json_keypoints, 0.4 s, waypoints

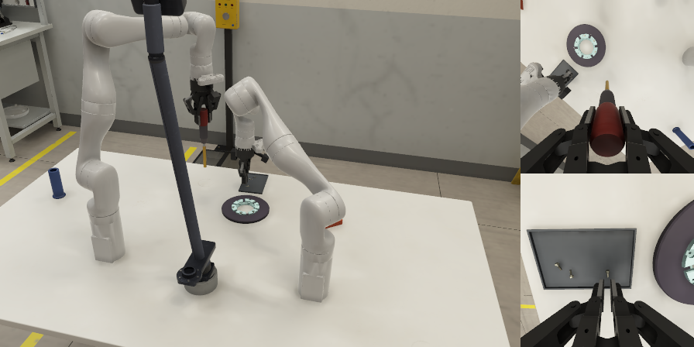R 574 23 44, 0 0 -100, -100 -4 0, 9. L 420 129 354, 1 1 -100, -76 65 0, 34. Camera -1001 -411 991, 85 20 -49, 24 -97 2
{"right": {"points": [573.7, 22.4, 163.6, 587.9, 23.5, 43.6, 559.4, 22.3, 43.6]}, "left": {"points": [419.8, 128.3, 474.4, 399.8, 146.6, 354.4, 441.1, 111.5, 354.4]}}

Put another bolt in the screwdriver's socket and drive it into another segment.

{"right": {"points": [573.4, 21.5, 158.7, 588.0, 22.8, 38.7, 558.7, 21.2, 38.7]}, "left": {"points": [419.8, 128.2, 475.3, 403.6, 143.3, 355.3, 437.4, 114.7, 355.3]}}
